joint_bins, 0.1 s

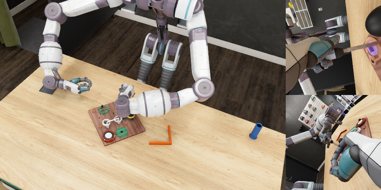R joints 81 58 -104 81 -8 80 140, 483 -249 884, -83 56 -6, 56 83 -3, 0, tips 24 49 133, 28 66 135, 9 54 84. L joints 73 31 -76 90 -45 95 11, 470 -56 908, -41 -84 -36, 91 -39 -11, 0, tips 84 -118 98, 31 -42 82, 7 -44 70. Torso joints 502. Base. Camera 1550 543 2149, -64 -26 -72, -43 90 5

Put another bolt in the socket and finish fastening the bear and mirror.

125 128 129 131 134 124 130 0 128 128 128 128 128 128 128 128 128 128 128 128 128 128 128 128 0 128 128 128 128 128 128 128 128 128 128 128 128 128
